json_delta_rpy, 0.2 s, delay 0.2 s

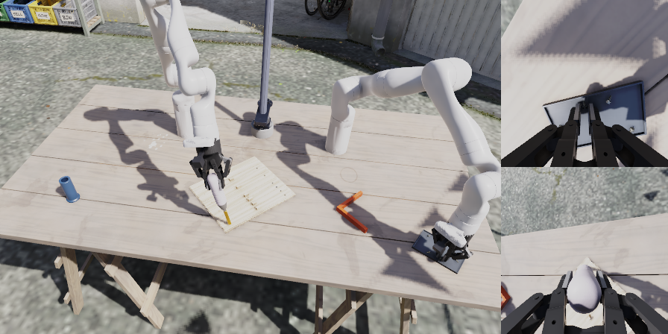R 549 -78 208, 35 19 -92, -6 -97 -22, 35. L 567 660 28, 0 0 -100, -74 -68 0, 11. Camera 1323 159 1017, -72 -12 -68, -16 99 0

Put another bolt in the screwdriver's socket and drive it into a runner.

{"right": {"position": {"x": -0.3, "y": 14.9, "z": 0.0}, "rotation": {"roll": -3.7, "pitch": -0.2, "yaw": 0.0}, "grip": 0.30}, "left": {"position": {"x": -0.1, "y": 0.1, "z": 0.0}}}
